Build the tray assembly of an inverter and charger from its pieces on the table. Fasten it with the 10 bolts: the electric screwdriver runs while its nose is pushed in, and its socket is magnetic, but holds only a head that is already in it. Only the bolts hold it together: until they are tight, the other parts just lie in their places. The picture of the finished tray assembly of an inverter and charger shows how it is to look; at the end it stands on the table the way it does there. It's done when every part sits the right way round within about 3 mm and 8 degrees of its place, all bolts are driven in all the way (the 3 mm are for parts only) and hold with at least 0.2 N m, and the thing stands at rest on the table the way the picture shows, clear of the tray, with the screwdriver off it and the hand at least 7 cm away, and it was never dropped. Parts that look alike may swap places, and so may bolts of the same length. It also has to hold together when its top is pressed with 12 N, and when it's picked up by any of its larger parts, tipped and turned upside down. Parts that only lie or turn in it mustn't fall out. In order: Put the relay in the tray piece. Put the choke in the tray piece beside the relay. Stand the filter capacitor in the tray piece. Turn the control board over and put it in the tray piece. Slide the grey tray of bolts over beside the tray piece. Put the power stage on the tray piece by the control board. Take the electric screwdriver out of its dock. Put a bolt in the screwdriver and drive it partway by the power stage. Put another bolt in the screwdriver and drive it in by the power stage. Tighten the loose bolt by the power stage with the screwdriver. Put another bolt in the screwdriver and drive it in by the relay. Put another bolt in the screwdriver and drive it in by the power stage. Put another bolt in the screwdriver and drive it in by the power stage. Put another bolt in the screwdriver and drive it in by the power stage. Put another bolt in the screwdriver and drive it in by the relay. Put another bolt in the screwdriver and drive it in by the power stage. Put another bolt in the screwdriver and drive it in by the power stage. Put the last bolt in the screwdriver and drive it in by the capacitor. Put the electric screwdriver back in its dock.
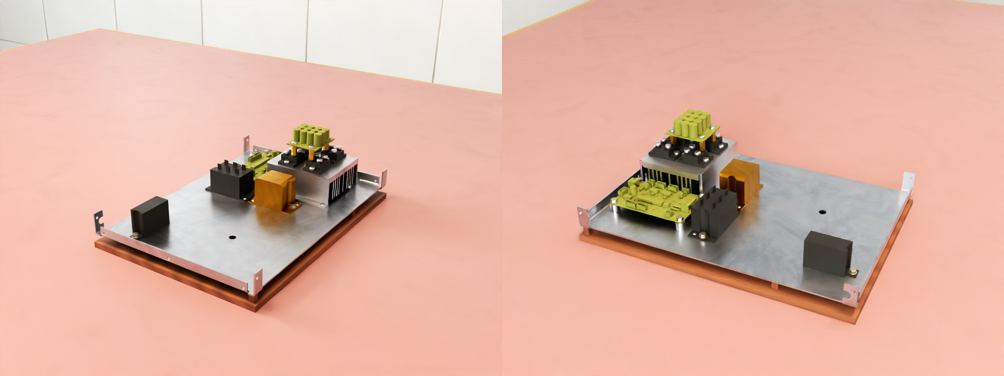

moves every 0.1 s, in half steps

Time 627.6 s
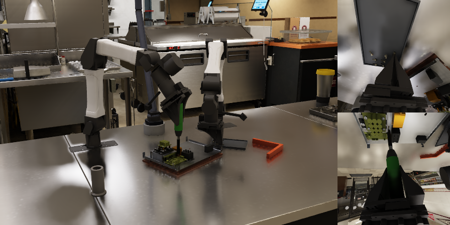C515 R511593573562571467547499588031 L551636615495600503470501405001

R518456496
R518456496
R518458496
hold
R518460496
R518460495
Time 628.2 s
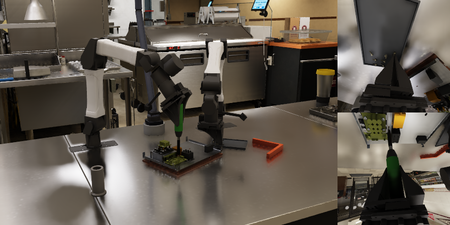C515 R511594573562571467547499588031 L551636615495600503470501405001

R518460495
R516460494
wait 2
R514466495494498484500
R511476497494500490500
R509478498496500491500
R509478498
hold
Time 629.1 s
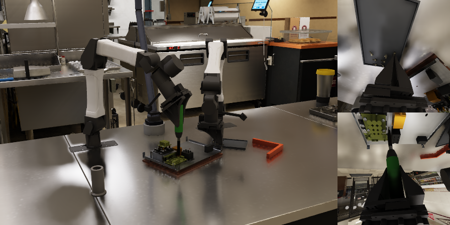C515 R511595573562571467547499588031 L551636615495600503470501405001

R509478496
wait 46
R511484491495502495500 L505500495499502498500
R511494482495502496500 L504484493496502499500
R510498478494504498500 L504474495
R512496478 L504470495
R514494479 L504464495
R514490479 L504460493
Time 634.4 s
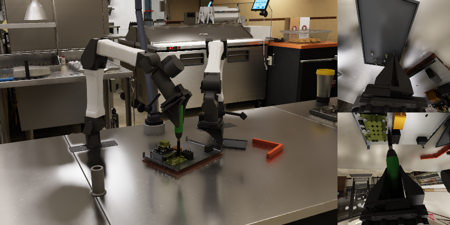C515 R511595573562572467548499588031 L551635615495600503470502405001

L499458496497496503500
L494460500498488508500
L487462509501476513500
L482466520504462518500
L479476540512444524500
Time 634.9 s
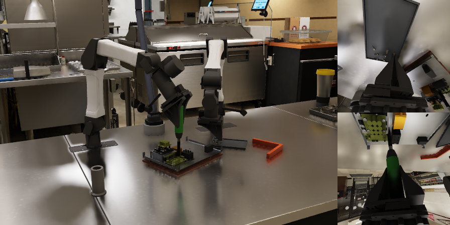C515 R511596573561572467548499588031 L550631616492600503477501403001

L475488562522426527500
L471492575529412531500
L463492581535404532500
L458494586543398532500
L453498591554396531500
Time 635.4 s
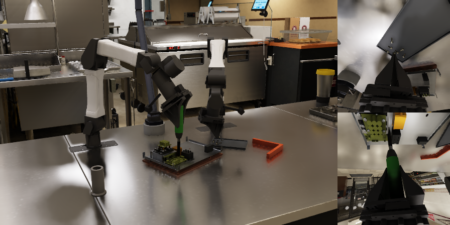C515 R511596573561572467548499588031 L547631625474596510522515404001

L447498587562396531500
L443494582566396530500
L438490574571398530500
L434484569573398528500
L432474558575400529500
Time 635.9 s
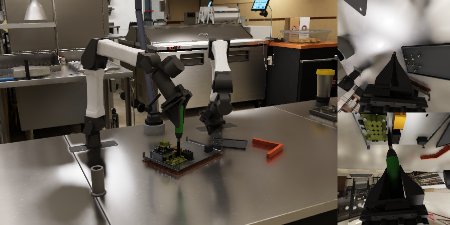C515 R511596573561572467548499588031 L540630635453586518563547438001

L431464548578402527500
L434456538579404528500
L434450530581406528500
L438444521583408529500
L441440513587410530500
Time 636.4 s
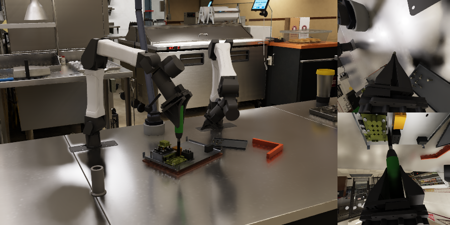C515 R511596573561572467548499588031 L531624639432571517572569496001

L446436502589412530500
L450436493591416533500
L457434482592418533500
L464434472594420536500
L473434462596422536500
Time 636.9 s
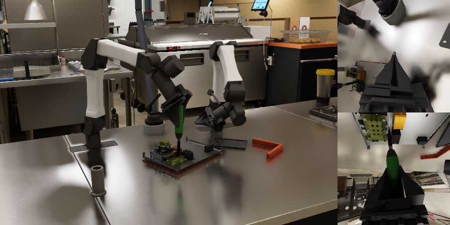C515 R511596573561572467548499588031 L525616637416553510549567556001

L479436455597426539500
L488442447599428539500
L497448443601432542500
L505454437601434542500
L512462435598438543500
